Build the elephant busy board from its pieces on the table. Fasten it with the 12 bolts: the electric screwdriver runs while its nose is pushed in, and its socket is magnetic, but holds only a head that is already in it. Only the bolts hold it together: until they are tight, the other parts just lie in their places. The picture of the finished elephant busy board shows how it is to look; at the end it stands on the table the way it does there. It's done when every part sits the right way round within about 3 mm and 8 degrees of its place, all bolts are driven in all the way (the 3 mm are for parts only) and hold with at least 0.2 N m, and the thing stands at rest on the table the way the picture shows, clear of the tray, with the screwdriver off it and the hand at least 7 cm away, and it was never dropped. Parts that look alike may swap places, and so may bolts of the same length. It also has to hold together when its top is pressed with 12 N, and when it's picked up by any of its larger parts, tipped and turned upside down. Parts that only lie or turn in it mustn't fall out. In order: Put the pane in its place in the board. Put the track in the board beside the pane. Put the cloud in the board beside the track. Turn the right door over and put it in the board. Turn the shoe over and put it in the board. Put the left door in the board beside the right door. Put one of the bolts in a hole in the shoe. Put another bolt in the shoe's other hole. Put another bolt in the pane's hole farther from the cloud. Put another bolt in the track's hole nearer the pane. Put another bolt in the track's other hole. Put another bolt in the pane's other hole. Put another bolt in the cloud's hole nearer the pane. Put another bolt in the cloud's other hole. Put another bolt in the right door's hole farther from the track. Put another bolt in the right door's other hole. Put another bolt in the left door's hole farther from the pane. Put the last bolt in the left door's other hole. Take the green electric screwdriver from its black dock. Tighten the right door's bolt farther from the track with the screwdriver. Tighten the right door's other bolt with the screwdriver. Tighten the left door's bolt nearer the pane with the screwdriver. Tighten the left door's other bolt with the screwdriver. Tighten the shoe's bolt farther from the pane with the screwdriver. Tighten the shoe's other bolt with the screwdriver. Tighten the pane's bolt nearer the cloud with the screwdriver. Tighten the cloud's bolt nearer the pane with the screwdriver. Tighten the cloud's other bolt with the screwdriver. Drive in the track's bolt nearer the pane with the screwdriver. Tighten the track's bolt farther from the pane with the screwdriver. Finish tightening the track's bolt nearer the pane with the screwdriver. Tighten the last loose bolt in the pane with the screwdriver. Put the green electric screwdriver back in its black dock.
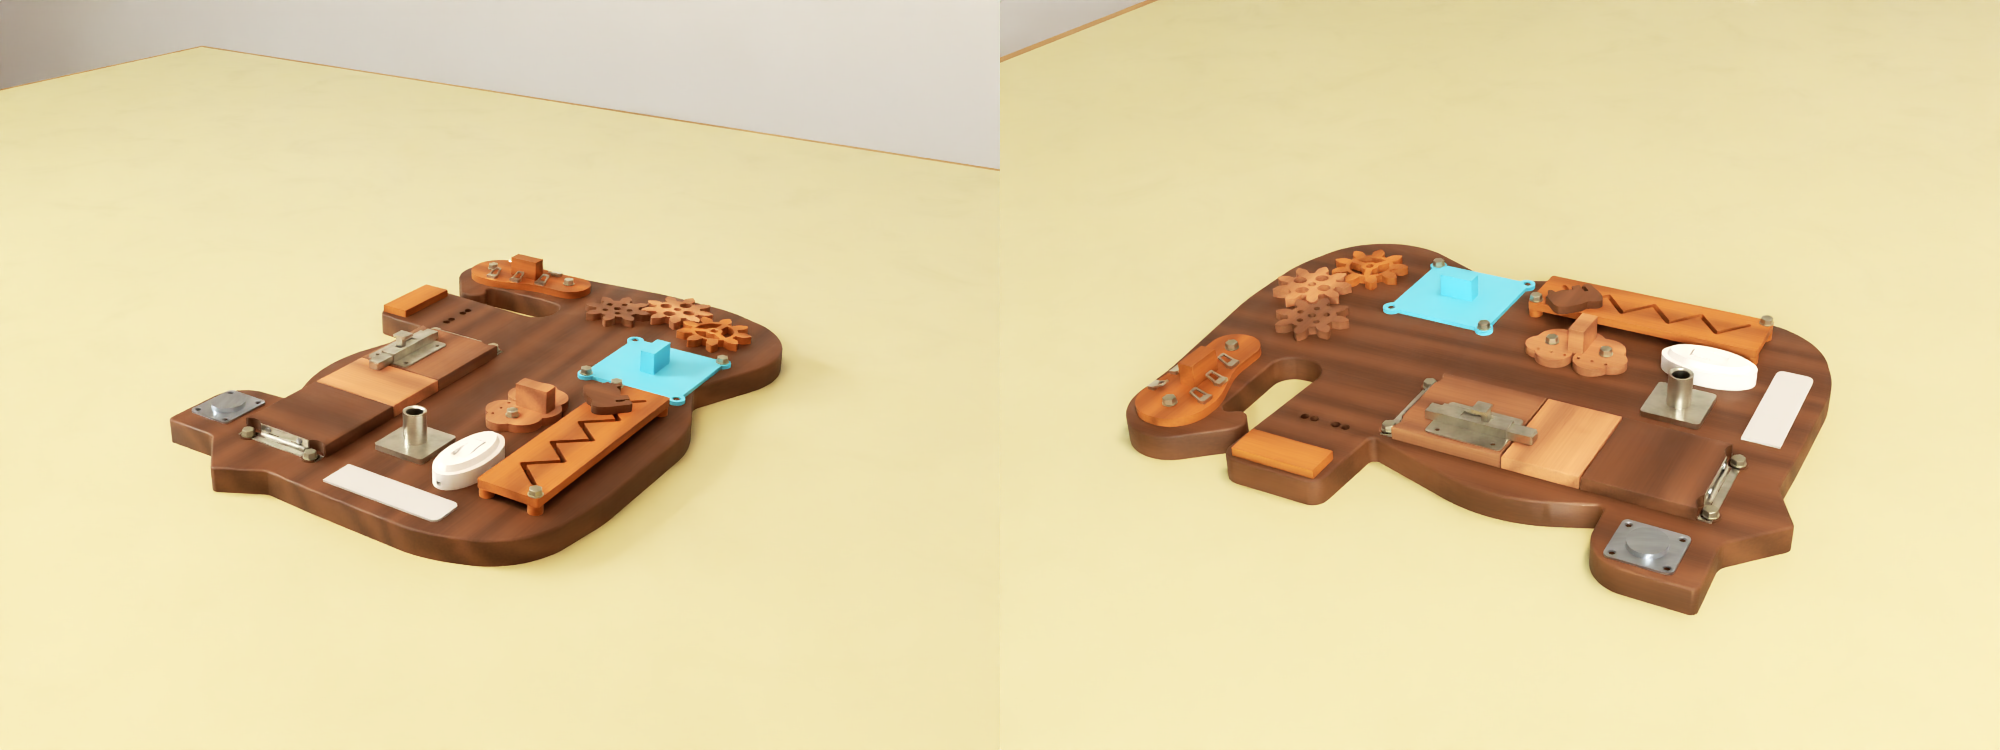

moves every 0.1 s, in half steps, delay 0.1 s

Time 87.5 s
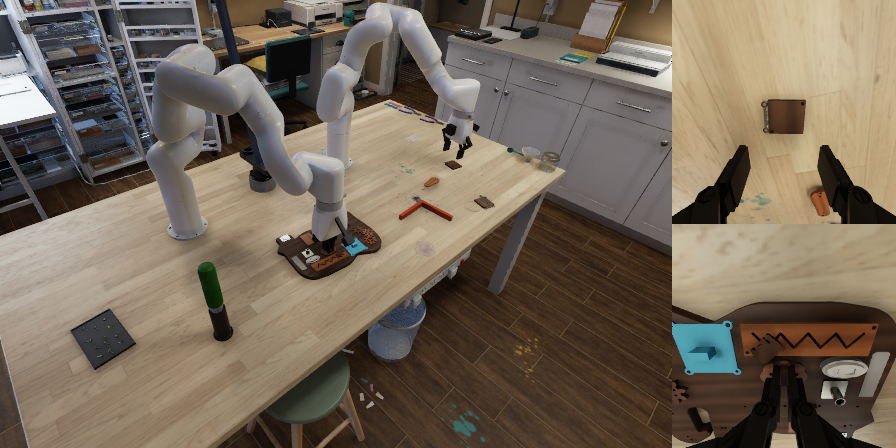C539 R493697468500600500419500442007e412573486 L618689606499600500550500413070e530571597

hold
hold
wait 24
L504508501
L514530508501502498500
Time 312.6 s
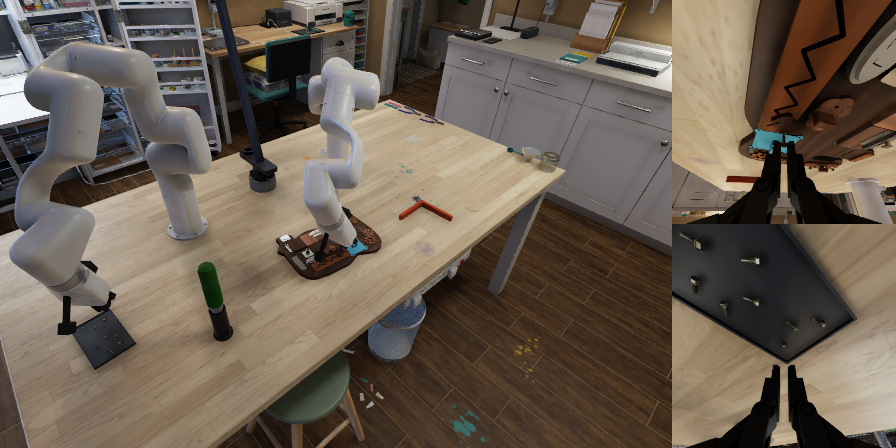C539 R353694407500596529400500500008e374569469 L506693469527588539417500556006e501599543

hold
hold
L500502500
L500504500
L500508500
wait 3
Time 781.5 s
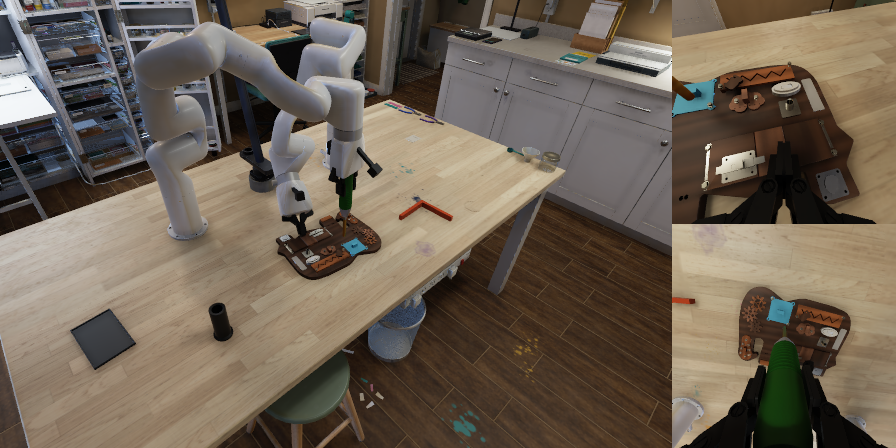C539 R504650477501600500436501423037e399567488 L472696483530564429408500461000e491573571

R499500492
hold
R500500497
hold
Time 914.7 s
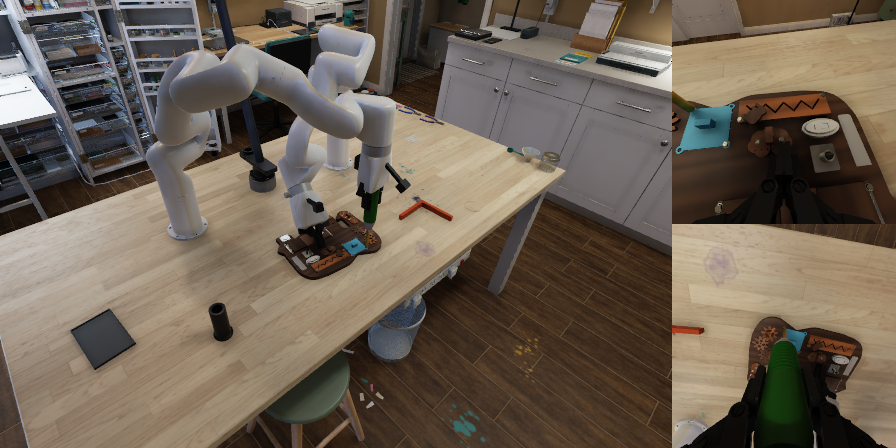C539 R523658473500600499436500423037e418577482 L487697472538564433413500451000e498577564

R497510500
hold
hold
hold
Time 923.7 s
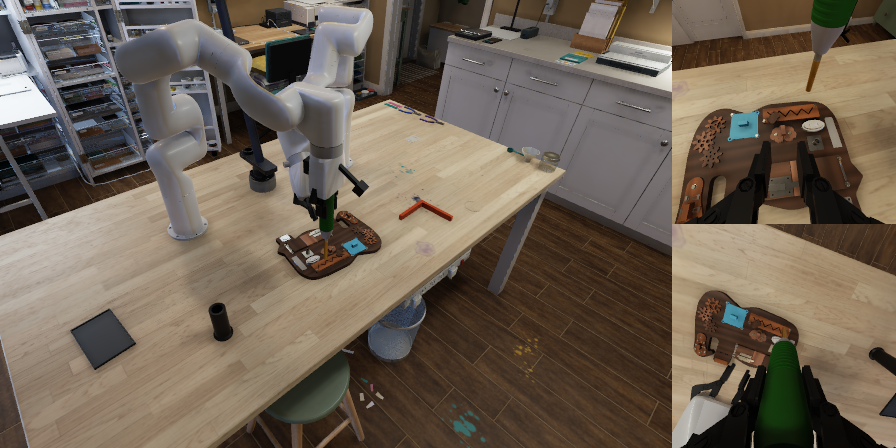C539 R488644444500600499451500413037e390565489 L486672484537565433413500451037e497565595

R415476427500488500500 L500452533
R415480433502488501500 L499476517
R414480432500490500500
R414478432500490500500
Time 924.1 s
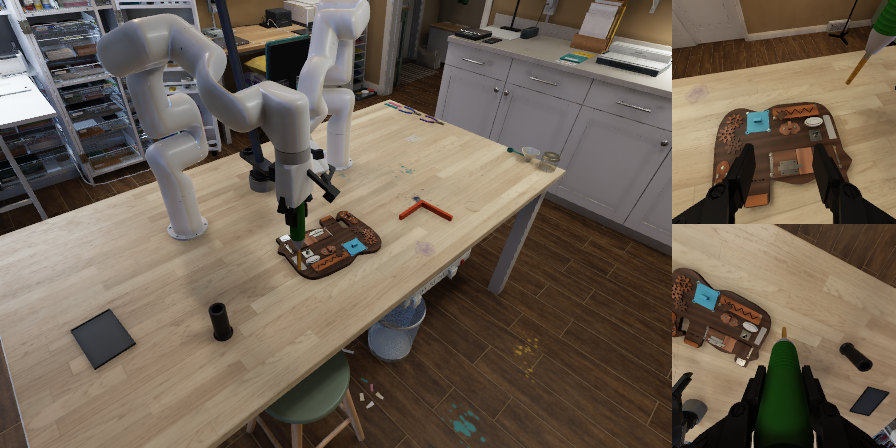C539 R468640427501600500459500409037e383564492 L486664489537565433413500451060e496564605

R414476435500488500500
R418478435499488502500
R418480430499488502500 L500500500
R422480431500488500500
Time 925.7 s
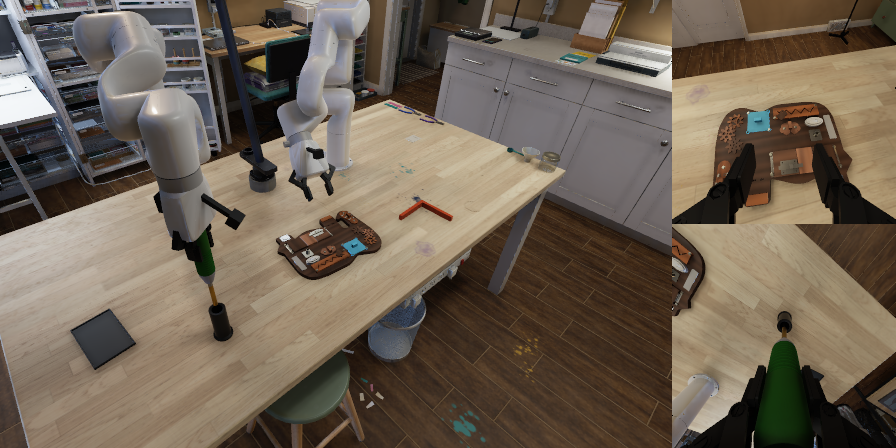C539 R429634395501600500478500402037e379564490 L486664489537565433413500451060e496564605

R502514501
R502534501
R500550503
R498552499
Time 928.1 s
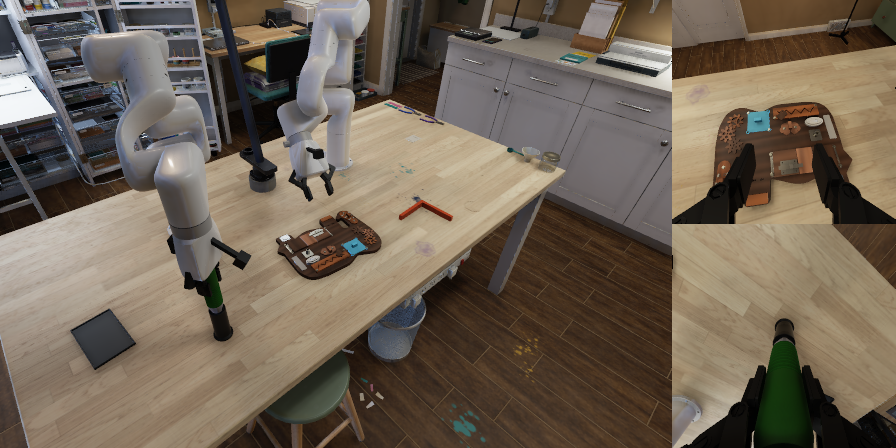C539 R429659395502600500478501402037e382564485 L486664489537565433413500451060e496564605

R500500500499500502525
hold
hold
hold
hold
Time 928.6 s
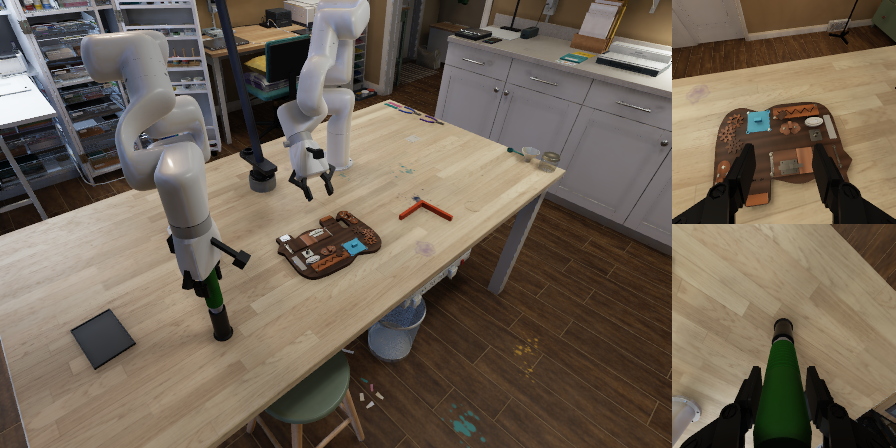C539 R429659395501600500478500402056e382564486 L486664489537565433413500451060e496564605

hold
hold
R500502500
R500496500
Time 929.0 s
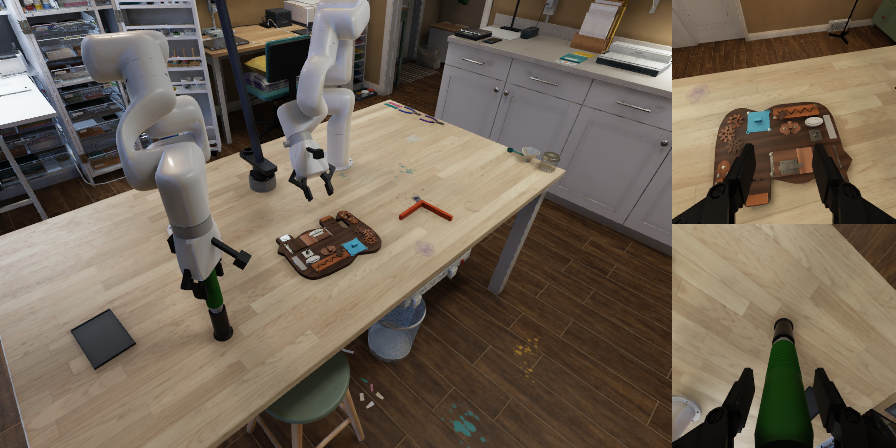C539 R429659395501600500478500402062e382564486 L486664489537565433413500451060e496564605

R499478502
R500454500
R501438498
R500432500
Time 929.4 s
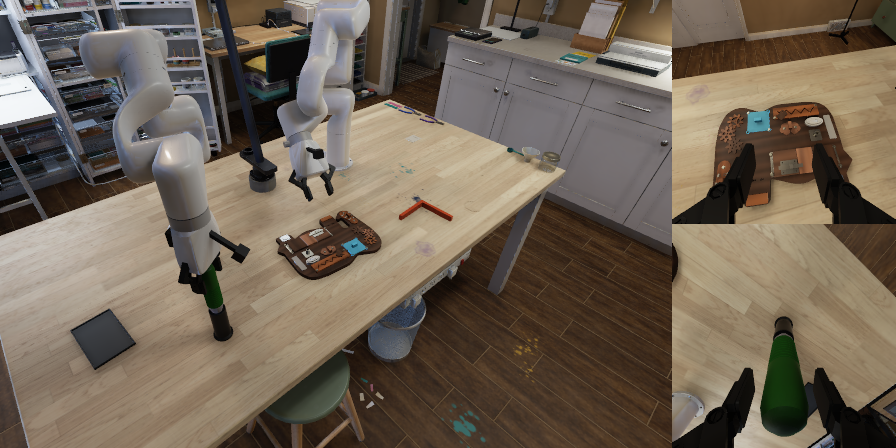C539 R429650395501600500478500402062e380564488 L486664489537565433413500451060e496564605

R500430500
R499436502
R499448502
R498458499
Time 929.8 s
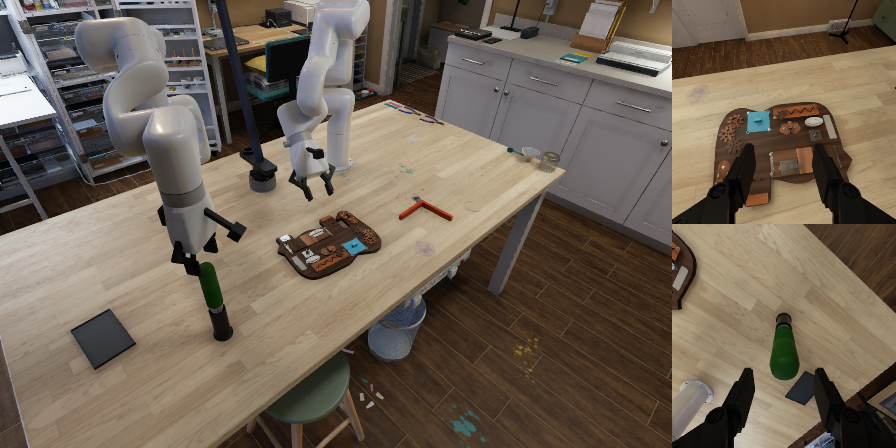C539 R429638395501600499478500402062e379564490 L486664489537565433413500451060e496564605

R500480500
hold
hold
hold
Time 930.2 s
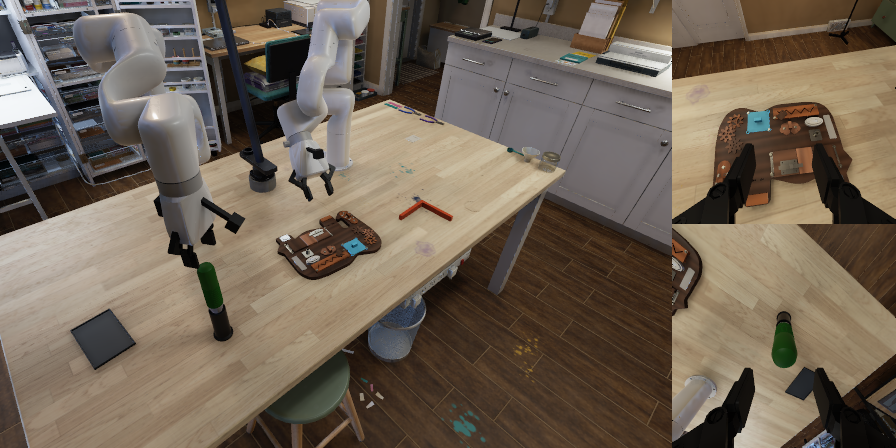C539 R429636395501600500478500402062e379564490 L486664489537565433413500451060e496564605

hold
hold
hold
hold
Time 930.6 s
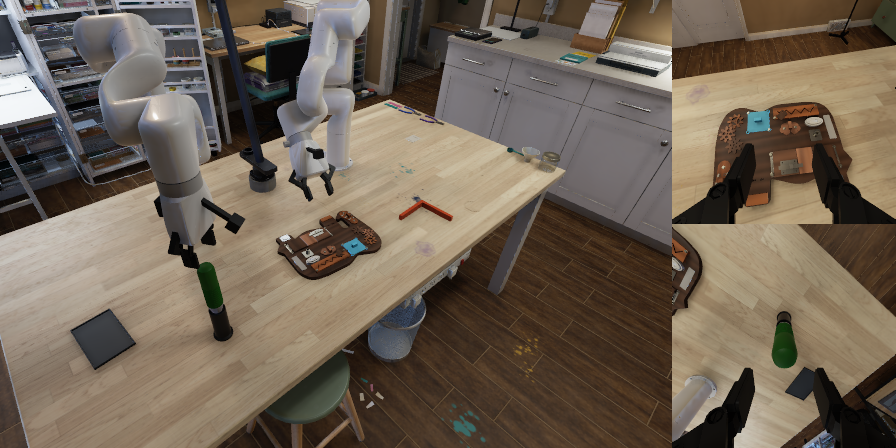C539 R429636395501600500478500402062e379564490 L486664489537565433413500451060e496564605

hold
hold
hold
hold
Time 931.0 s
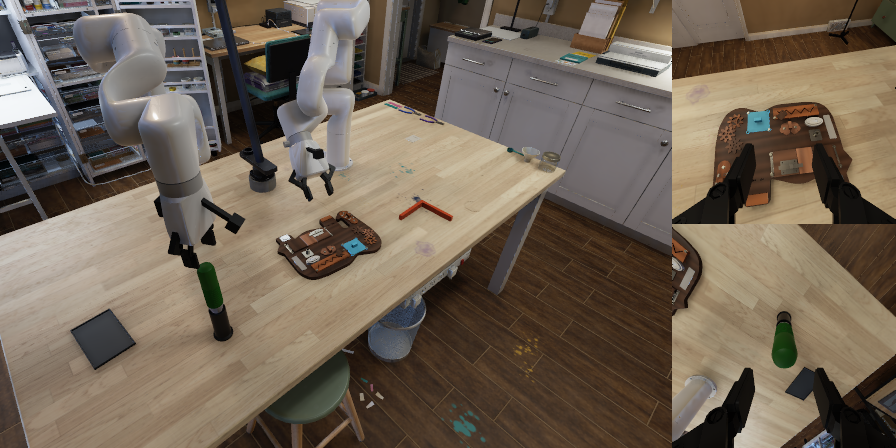C539 R429636395501600500478500402062e379564490 L486664489537565433413500451060e496564605

done
